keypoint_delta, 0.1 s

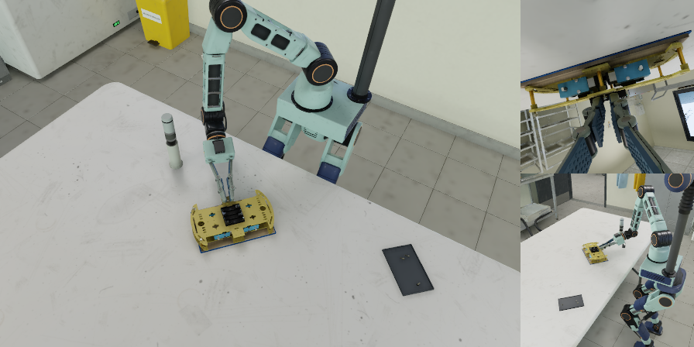R -69 1006 736, 22 35 -91, 97 0 23, 10. Base. Camera 1830, 3 77 63, 100 -3 0

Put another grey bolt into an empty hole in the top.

R500500500495500499505500501 B500500500
